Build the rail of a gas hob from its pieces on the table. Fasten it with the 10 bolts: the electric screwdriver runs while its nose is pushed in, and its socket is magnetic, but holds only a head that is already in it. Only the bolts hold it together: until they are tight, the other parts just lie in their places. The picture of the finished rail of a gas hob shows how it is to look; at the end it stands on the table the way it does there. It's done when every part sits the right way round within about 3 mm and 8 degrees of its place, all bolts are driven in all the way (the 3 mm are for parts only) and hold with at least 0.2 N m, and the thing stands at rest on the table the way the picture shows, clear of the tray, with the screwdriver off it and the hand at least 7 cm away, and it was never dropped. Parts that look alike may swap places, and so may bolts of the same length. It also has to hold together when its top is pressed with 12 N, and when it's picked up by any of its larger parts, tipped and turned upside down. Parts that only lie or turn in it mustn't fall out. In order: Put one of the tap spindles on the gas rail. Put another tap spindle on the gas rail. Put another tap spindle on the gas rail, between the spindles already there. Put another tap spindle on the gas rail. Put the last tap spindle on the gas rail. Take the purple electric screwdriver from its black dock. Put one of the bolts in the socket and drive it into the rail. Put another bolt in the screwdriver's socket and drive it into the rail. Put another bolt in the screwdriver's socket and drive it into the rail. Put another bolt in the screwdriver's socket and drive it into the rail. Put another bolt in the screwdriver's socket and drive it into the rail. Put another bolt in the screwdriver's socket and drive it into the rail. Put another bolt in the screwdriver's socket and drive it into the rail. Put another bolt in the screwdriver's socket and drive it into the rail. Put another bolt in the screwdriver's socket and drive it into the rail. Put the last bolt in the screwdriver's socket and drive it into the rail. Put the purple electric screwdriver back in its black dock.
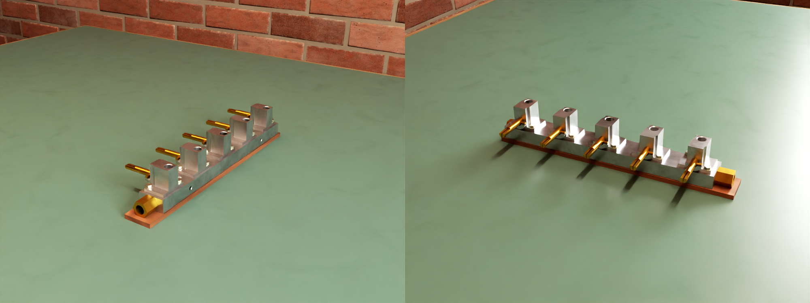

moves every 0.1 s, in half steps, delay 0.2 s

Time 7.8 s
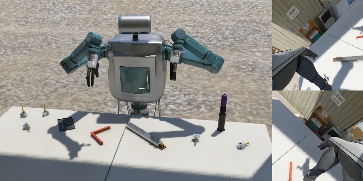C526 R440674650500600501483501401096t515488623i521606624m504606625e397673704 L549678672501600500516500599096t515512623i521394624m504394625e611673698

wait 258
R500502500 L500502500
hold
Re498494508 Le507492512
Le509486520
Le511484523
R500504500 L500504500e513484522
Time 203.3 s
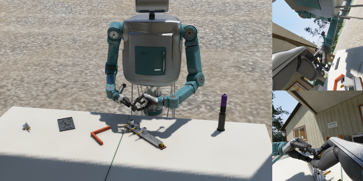C526 R492733681583543463484455412007t515531624i516561624m507545563e450713790 L496733680420558486558570457013t515472624i515433625m507455563e591712728

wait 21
Rt501506499i500495499
Rt501500500i500499500
Rt500499500i500501500
Rt500498500i500502500
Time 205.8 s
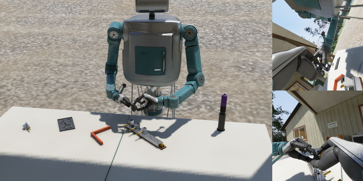C526 R492733681583543463484455412007t516531624i516561625m507545563e450713790 L496733680420558486558570457013t515472624i515433625m507455563e591712728

Rt500498500i500502500
Rt500498500i500503500
Rt500496500i500505500m500499504
Rt500496500i500506500m500499506
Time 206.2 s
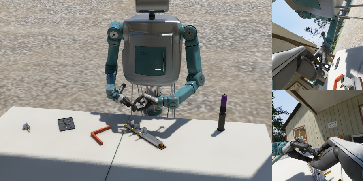C526 R492733681583542463484455412011t516528624i516563625m507545563e450713790 L496733680420558486558570457013t515472624i515433625m507455563e591712728

Rm500500506
Rt500498500m500500503
Ri500502500m500500503
Rm499500504
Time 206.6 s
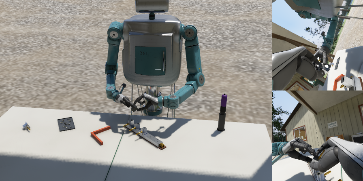C526 R492733681583542463484455412017t515524624i516569625m507544568e450713790 L496733680420558486558570457013t515472624i515433625m507455563e591712728

R497498502m499500505
R488494507m499500506
R474488511m500500505 L502500496502498496500
R461484513499502503500m500500501 L508502490505494492500
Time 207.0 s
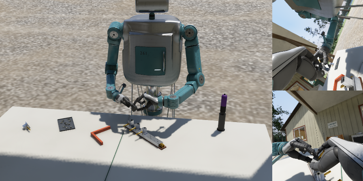C526 R492733681583543463484455412019t515523624i516571625m506544572e450713790 L496733680420558486558570457013t515472624i515433625m507455563e591712728

R448484510503504512500 L516504476511488484500
R435488504505508525500m500500498 L526508457519480473500
R428496496509512534500 L529510443523476468500
R429498490510514541500e437474503 L532510444525474467500
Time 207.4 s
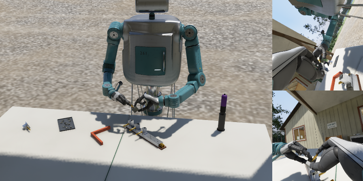C526 R484730684580546462484455412019t515523624i516571625m506544576e444711793 L498734678424564485564568463013t515472624i515433625m507455563e593711727

R429498486510514545500 L534510443523472468500
R427502483513514550500 L535512438525466467500t500488497
R425506479517512553500 L535512433526462466500
R421506477521510555500 L537512432524460470500
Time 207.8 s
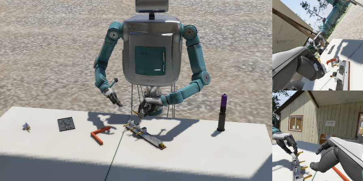C526 R468731682560569460489457410019t515523624i516571625m506544574e432707794 L505737666445582486584553488013t515472624i515433625m507455563e598707720

R424506477522510554500 L536512435522460471500
R431508480522508550500 L536512439520458472500
R440506482520504542500 L535510440519456473500
R457506486517502532500 L532514437517454474500
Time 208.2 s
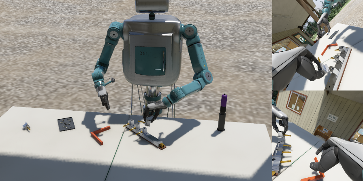C526 R451733678525592468497468405019t515523624i516571625m506544574e434709787 L514741651470595490593531521013t515472624i515433625m507455563e599702712

R473504490510502522500 L530518436514454476500
R488502495 L527522447509462481500
R497500499 L520524463506472487500
L511530480503484494500t502488497
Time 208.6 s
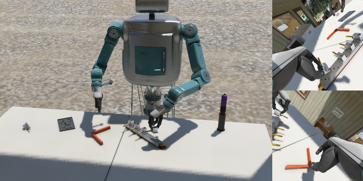C526 R440734675501598479501479402019t515523624i516571625m506544574e430709779 L522745638492600496584509554013t515472624i515433625m507455563e593699706

L504530491501494497500
L501524497
L500516500499500498500
L501510502
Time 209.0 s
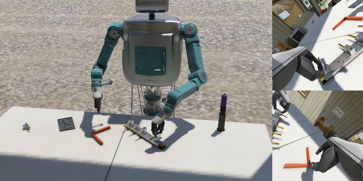C526 R439734675500598480501480402019t515523624i516571625m506544574e430709779 L525751633498600499576502565013t515472624i515433625m507455563e589698704

L500506500t501487497
L500504500
hold
hold
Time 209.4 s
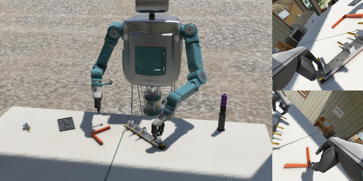C526 R439734675500598479501479402019t515523624i516571625m506544574e430709779 L526753632499600499576501565013t515472624i515433625m507455563e588698704

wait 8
Lt500488497
hold
hold
hold
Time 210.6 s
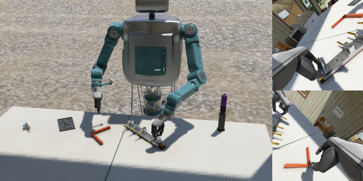C526 R439734675500598479501479402019t515523624i516571625m506544574e430709779 L525754633499600499576501565013t515472624i515433625m507455563e588698704

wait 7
L500500500501498502500
L502502499504496507500
L503506498506496510500
L504506500
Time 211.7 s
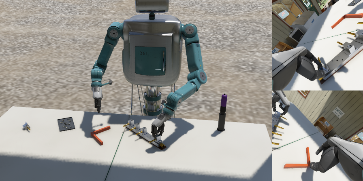C526 R439734675500598479501479402019t515523624i516571625m506544574e430709779 L525754632499600499576502566013t515472624i515433625m507455563e588698704

L501504502
L500504500
L500506500
L500504500
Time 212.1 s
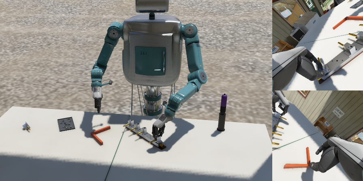C526 R439734675500598479501479402019t515523624i516571625m506544574e430709779 L526755632494600502574503567013t515472624i515433625m507455563e589699705

L501504502t502488496
L501506502
L503508501
L503510501t501488497
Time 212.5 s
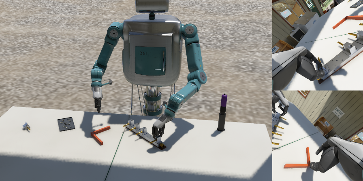C526 R439734675500598479501479402019t515523624i516571625m506544574e430709779 L526755632494600502574503567013t515472624i515433625m507455563e588699705

L500500500i502510497
Li501510497
hold
hold
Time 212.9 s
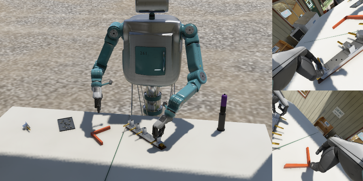C526 R439734675500598479501479402019t515523624i516571625m506544574e430709779 L526756633494600502574503567008t515469623i516436625m507455563e588699705

Lt501490498
hold
Lt501491498
L502500499t501496499i501505499
L502498499t500500499i500499500
Lt500501500
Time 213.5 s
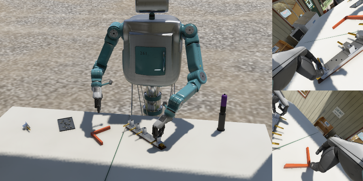C526 R439734675500598479501479402019t515523624i516571625m506543574e430709779 L526756633494600502574503567008t515469623i515436625m507455563e588699705

Lt500502500i500499500
L499492498t500502500i500498500
L499482498t500503500i500497500
L504472495t500508500i500493500m500501505
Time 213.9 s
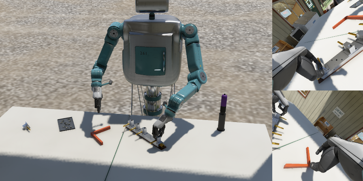C526 R439734675500598479501479402019t515523624i516571625m506543574e430709779 L526755633494600502574503567011t515471623i515434625m507455563e588699705

L510466489t500508501m500502507
L508474490m499501509
L504488495t500504501
Li500499500m500499504
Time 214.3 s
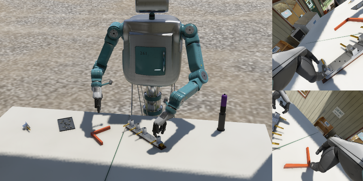C526 R439734675500598479501479402019t515523624i516571625m506543574e430709779 L527749631494600502574503567021t515478624i515427625m507457568e590698704

L500500500
Lm500500502
hold
hold
hold
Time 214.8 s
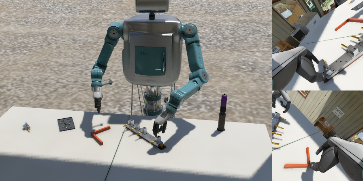C526 R439734675500598479501479402019t515523624i516571625m506543574e430709779 L528749631494600502574503567025t515481625i515426625m506457574e590697703

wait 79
L501486502
L502466503
L501468502
L500486500
hold
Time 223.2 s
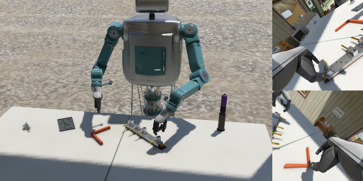C526 R439734675500598479501479402019t515523624i516571625m506543574e430709779 L528745631494600502574503567025t515481625i515426625m506457574e592697703

L500498500
hold
hold
B500499500
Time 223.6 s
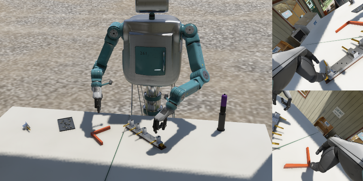C526 R439735675500598479501479402019t515523624i516571625m506543574e430709779 L528743631494600502574503567025t515481625i515426625m506457574e592696703

B500493500
B500483500
B500473501
L494500501500500500500 B500464501
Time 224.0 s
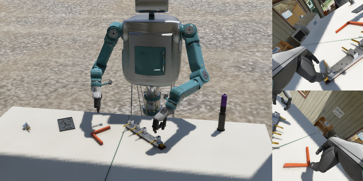C526 R438734675500598479501480402019t515523624i516571625m506543574e429709779 L526743631494600502574503567025t515481625i515426625m506457574e591696703

B501456501
B501449501
B500444501
L498500501 B500439501
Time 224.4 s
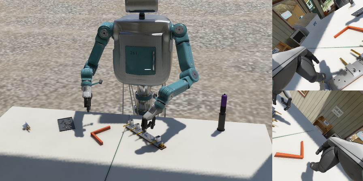C526 R421734678500598479502479402019t515523624i516571625m506543574e414709781 L509743634494600502574503567025t515481625i515426625m506457574e576696706

B501436501
B501435501
B501434501
B500435501
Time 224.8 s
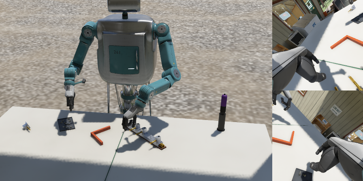C526 R393734682500598479502479402019t515523624i516571625m506543574e387709785 L482743639494600502574503567025t515481625i515426625m506457574e549696710

B500438501
B501443501
B501448501
B500454501
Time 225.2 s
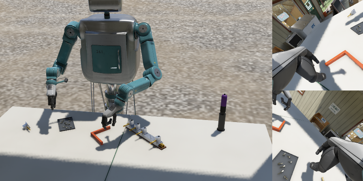C526 R365734686500598479502479402019t515523624i516571625m506543574e358709789 L454743643494600502574503568025t515481625i515426625m506457574e521696715

B500461501
B500470500
B500479500
B500489500
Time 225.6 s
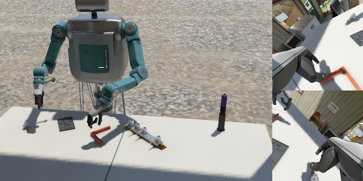C526 R346735689500598479502479402019t515523624i516571625m506543574e337709792 L434743646494600502573503568025t515481625i515426625m506457574e500696718

hold
hold
hold
hold
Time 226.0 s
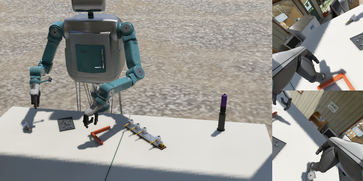C526 R342734690500598479502479402019t515523624i516571625m506543574e331709793 L431743647494600502573503568025t515481625i515426625m506457574e494696719

hold
hold
hold
hold
hold
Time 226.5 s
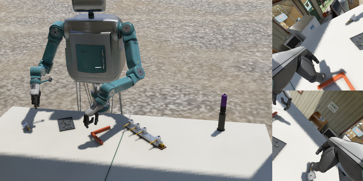C526 R342734689500598479502479402019t515523624i516571625m506543574e332709793 L431743647494600502573503568025t515481625i515426625m506457574e494696719

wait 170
R497502499500498500500t500502500 L503500501
R492510495503492501500t500506499i500496500m500500498 L510496506498496501500
R481520491506482503500t500506499i500495500 L523494515497490499500
R465534484515468505500t500502500i500498500 L542490524496484500500
R451542476517458506500t500495501i500504501m500500501 L556486532494480501500
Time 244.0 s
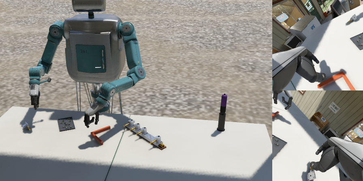C526 R341736689501598481507481402015t515527624i516569625m506544573e330708793 L432743648494600501572504569025t515481625i515426625m506457574e495697720

R443546471517452506500t499492501i499506501m500500502 L567486535494478501500
R441548470516450504500 L571486537494476501500
R440550473513450502500t500496500i499503500 L573484538492474502500
R446546476510454501500 L574484540490476503500
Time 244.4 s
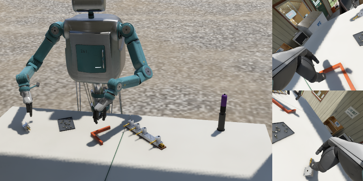C526 R330746684500600493538494408020t515523624i515572626m506543574e317700782 L445740654493600495561508579025t515481625i515426625m506457574e507701730

R464532482507466500500 L576486539490476503500
R481518488503478501500 L573490538492476502500
R492508495 L569490534492478502500
L559490530492480502500
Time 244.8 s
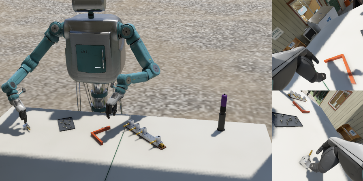C526 R321754680501600500563500423023t515520624i515574626m506543574e314694766 L461737663492599487544515588025t515481625i515426625m506457574e520702744

L544494523494486501500
L527496514496492500500
L513498506
hold
